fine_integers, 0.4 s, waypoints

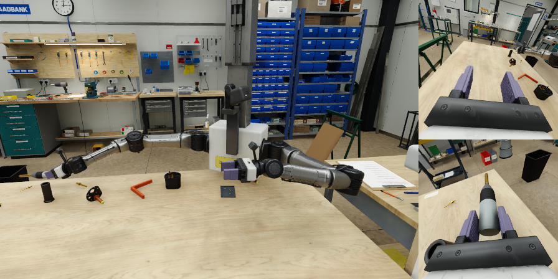R 542 -878 107, 27 -91 -33, -96 -29 0, 37. L 513 113 299, 50 -87 1, -87 -50 0, 56. Base. Camera 1277 394 689, -86 -39 -32, -41 91 -1
54180,-87772,10744,16950,-12618,12115,3731,51288,11316,29938,15767,-9151,15888,5578,0,0,0

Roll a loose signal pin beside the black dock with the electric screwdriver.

53779,-87229,6271,16889,-12571,12167,0,51255,11244,29927,15763,-9148,15886,5578,-6,-4,4
